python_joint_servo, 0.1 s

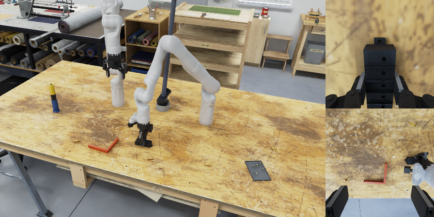R joints 10 4 -17 88 1 88 152, 364 -178 387, 0 0 -100, 0 100 0, 85. L joints 51 45 18 98 -20 40 66, 438 20 32, 0 0 -100, -100 -4 0, 36. Camera 1671 512 1078, -81 -25 -53, -31 95 3
right.servo_j([0.179, 0.072, -0.305, 1.536, 0.022, 1.537, 2.657])
right.gripper.move(0.085)
left.servo_j([0.883, 0.786, 0.317, 1.708, -0.352, 0.705, 1.144])
left.gripper.move(0.036)

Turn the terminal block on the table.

left.servo_j([0.881, 0.787, 0.316, 1.707, -0.352, 0.704, 1.145])
left.gripper.move(0.031)
